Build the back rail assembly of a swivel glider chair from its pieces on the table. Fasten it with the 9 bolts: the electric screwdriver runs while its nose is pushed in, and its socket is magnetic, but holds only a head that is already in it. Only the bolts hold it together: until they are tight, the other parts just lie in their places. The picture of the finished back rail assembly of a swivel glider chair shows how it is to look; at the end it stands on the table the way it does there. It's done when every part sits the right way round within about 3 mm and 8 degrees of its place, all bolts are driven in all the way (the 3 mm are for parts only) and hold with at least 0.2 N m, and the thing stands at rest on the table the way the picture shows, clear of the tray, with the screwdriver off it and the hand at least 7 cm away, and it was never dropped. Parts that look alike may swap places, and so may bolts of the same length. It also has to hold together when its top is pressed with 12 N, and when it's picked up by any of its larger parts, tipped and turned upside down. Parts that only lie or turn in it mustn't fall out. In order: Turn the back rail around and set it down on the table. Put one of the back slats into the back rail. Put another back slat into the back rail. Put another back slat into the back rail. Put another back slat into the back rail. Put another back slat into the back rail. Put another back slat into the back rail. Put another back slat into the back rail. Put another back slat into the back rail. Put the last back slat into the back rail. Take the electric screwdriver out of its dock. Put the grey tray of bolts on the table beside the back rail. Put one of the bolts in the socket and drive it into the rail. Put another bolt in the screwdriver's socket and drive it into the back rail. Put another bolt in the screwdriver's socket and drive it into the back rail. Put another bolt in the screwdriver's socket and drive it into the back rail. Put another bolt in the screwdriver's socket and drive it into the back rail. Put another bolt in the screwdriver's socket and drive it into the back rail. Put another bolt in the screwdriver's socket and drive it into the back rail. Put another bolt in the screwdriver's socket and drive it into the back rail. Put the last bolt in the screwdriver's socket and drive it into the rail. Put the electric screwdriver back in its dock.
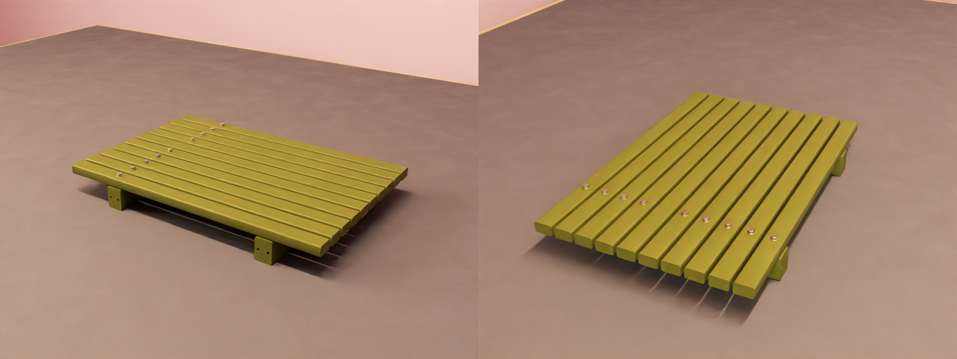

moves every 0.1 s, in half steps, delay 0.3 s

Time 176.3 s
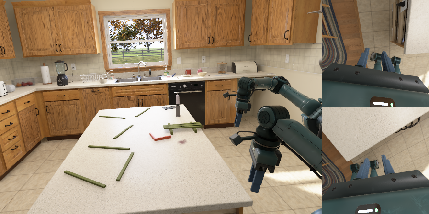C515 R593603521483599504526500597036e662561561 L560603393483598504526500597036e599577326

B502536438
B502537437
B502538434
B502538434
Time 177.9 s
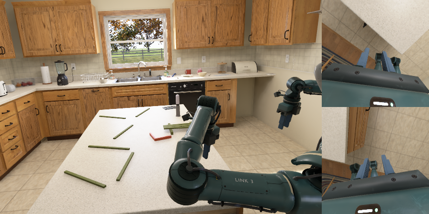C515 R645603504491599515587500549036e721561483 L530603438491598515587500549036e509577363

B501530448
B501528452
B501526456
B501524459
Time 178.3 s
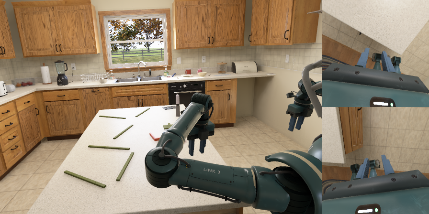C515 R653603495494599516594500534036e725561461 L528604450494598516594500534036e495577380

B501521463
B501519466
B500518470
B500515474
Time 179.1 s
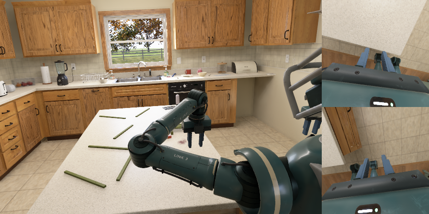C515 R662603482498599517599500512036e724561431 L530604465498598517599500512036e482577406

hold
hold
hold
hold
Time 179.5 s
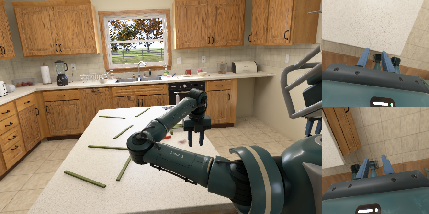C515 R663603479498599517600500509036e723561426 L530603468498598517600500508036e480577411

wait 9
B500501500
B500504499
B499507497
B499510496
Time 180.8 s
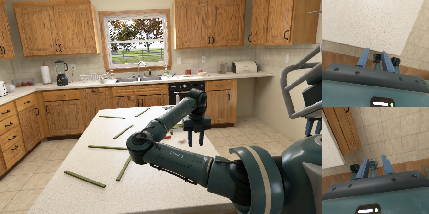C515 R663603479498599517600500509036e723561426 L530604468498598517600500508036e480577411

B498513496
B498516495
B498518493
B498520492
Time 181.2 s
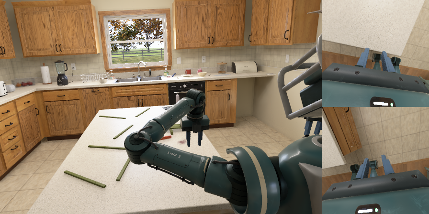C515 R661603478498599517600500508036e720561424 L528603468498598517600500508036e477577411

B498523492
B497526491
B497528491
B497530490
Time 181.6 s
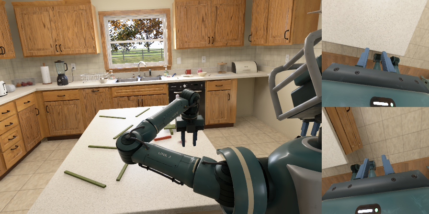C515 R655604476499599517600500506036e714561420 L523603468499598517600500506036e470577412

B497531489
B497533488
B496535488
B496536487
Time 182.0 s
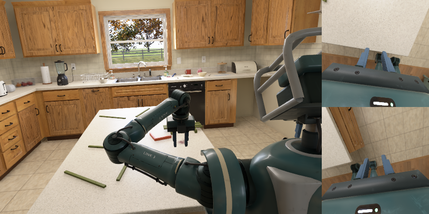C515 R646603472499599517600500503036e703561415 L513603468499598517600500503036e459577414

B496537487
B496537487
B496538487
B496539486
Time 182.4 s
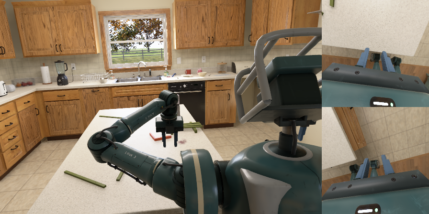C515 R635603468500599517600500499036e689561408 L502603468500598517600500499036e446577416

B496539486
B497538487
B497538487
B496538486
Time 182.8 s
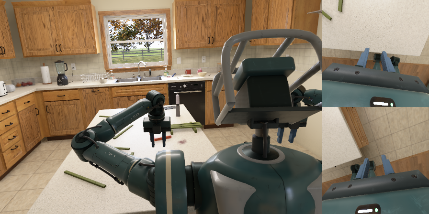C515 R622603463501599517600500495036e674561402 L489603469501598517600500495036e432577420

B496538486
B496536487
B496535488
B497533489
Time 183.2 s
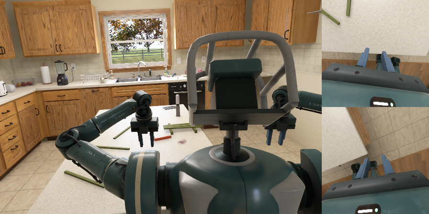C515 R609604459501599517600500491036e659561396 L477604471501598517600500491036e417577424

B497531489
B497530489
B497528490
B497526491
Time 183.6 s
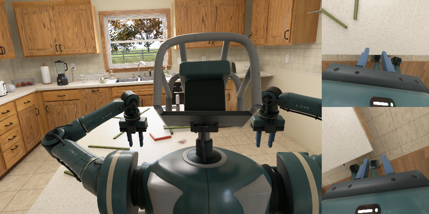C515 R597603456502599517599500487036e644561391 L465603473502598517599500487036e404577428

B497523492
B498521493
B498519494
B498516494
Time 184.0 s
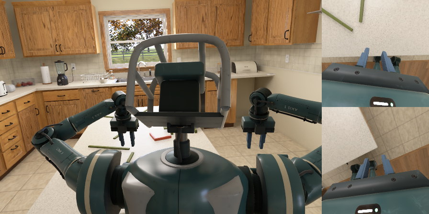C515 R587603454503599517599500484036e633561387 L456604475503598517599500484036e393577432

B499513495
B499510496
B499508498
B499504499
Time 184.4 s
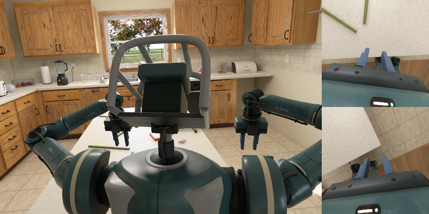C515 R581603453503599517598500482036e625561385 L450604476503598517598500482036e386577435

hold
hold
hold
hold
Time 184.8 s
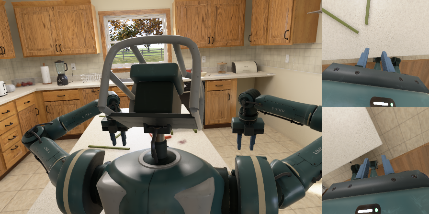C515 R578603452503599517598500481036e621561384 L448604477503598517598500481036e384577436

hold
hold
hold
hold
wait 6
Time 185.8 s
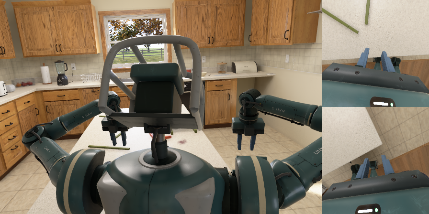C515 R578603452503599517598500481036e621561384 L448604477503598517598500481036e384577436

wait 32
L493508503498494500500
L484520507498484498500
L471540513497472495500
L458556517493460495500
L449568524491450494500
L446574529491446494500
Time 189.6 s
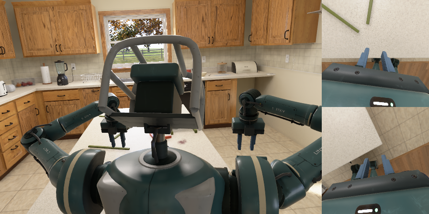C515 R578604452503599517598500481036e622561384 L446607478503599516599499489036e383578435

L444574531492444497500
L440574532492444497500
L442574530492446497500
L444576531492446499500
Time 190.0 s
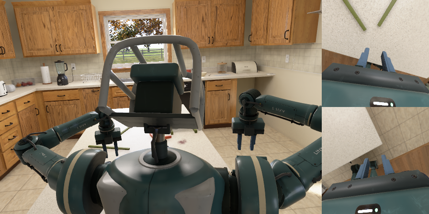C515 R578603452503599517598500481036e622561384 L434622484502599510596495528036e378583430

L446574529492446499500
L448572528492448499500
L456568521496456501500
L467562515498468502500e503508505
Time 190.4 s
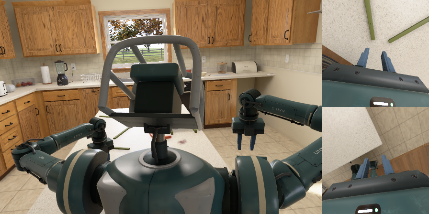C515 R578603452503599517598500481036e622561384 L421639490501600504576497565036e376588428

L482546509498482500500
L495528503
L500514500
L500504500
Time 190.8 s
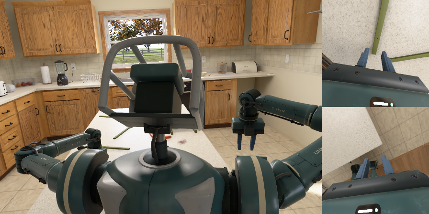C515 R578603452503599517598500481036e622561384 L412653494500600500553500585036e377592428

hold
hold
hold
hold
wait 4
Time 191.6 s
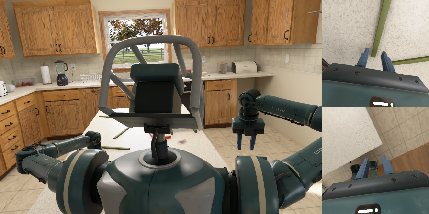C515 R578603452503599517598500481036e621561384 L412656495500600500552500585036e377592429

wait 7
L500506500
L500516500
L500526502
L500536502
L500538502
L500530500
L500516500
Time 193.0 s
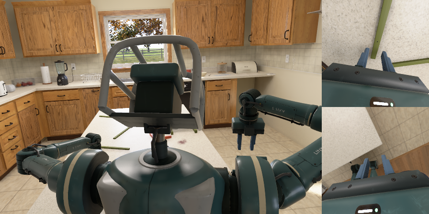C515 R578603452503599517598500481036e621561384 L412659495500600500552500585036e377593429

L500508500
hold
hold
L500498500500500500464
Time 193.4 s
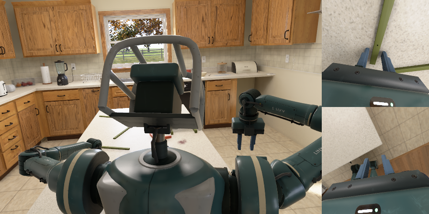C515 R578603452503599517598500481036e621561384 L412666495500600500552500585036e378595430

hold
L500500500
hold
hold
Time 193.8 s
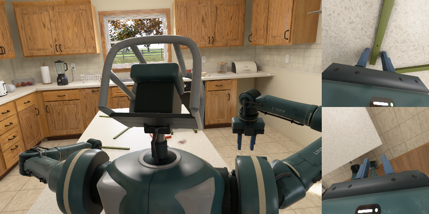C515 R578603452503599517598500481036e621561384 L412666495500600500552500585031e378595430

hold
L500498500
L500486500
L498470500
L498450500
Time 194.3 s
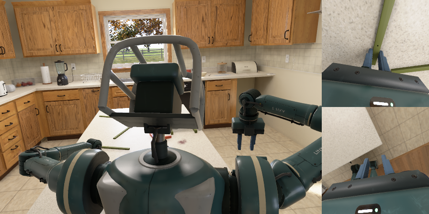C515 R578603452503599517598500481036e621561384 L412666495500600500552500585017e378595430

L498438498500500502500
L498444498
L498460500
L498480500
